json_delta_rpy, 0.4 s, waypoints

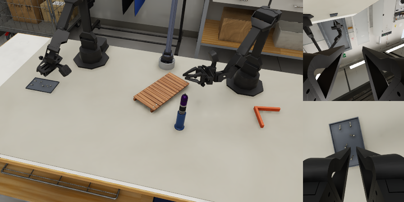R 354 -594 70, -5 -46 -89, -99 16 -3, 11. L 333 134 196, 34 -94 1, 91 33 26, 36. Camera 1261 138 887, -72 -12 -69, -21 98 4

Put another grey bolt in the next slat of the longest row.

{"right": {"position": {"x": -4.9, "y": -67.0, "z": -20.6}, "rotation": {"roll": -7.3, "pitch": 2.2, "yaw": 1.8}, "grip": 0.17}, "left": {"position": {"x": -0.1, "y": -0.1, "z": 0.1}, "rotation": {"roll": -0.1, "pitch": -0.1, "yaw": -0.1}}}
